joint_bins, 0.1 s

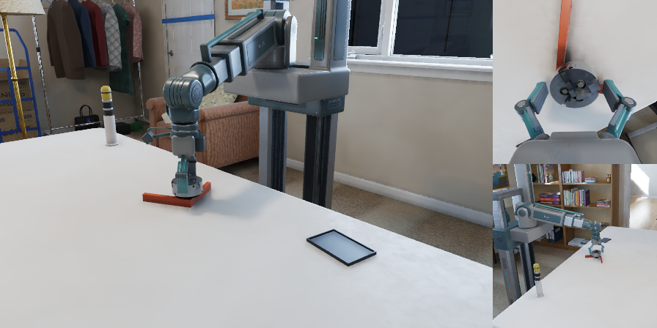R joints -22 75 53 53 0 -75 70, 557 205 43, 0 0 -100, -74 -67 0, 92. Torso joints 688. Base. Camera 1104 983 405, -66 -68 -31, -72 69 0

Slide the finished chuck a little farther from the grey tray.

128 128 128 128 128 128 128 170 128 128 128 128
